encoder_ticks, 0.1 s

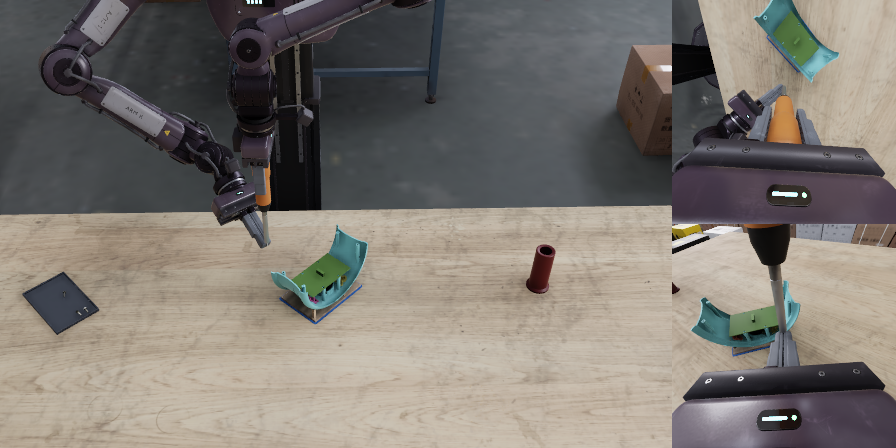R joints 45 42 -122 104 47 -26 -129, 404 -36 110, 72 51 -47, 58 -82 0, 0. L joints 105 6 -112 99 -67 12 88, 415 -28 274, 0 0 -100, 100 -6 0, 35. Torso joints 849. Base. Camera 1564 95 1176, -75 1 -66, 2 100 0
2556,2524,659,3227,2587,1749,586,0,3245,2115,768,3170,1283,2180,3053,35,849,0,0,2048

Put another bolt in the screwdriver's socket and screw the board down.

2555,2523,659,3227,2589,1750,585,0,3246,2114,768,3168,1282,2183,3053,0,850,0,0,2048
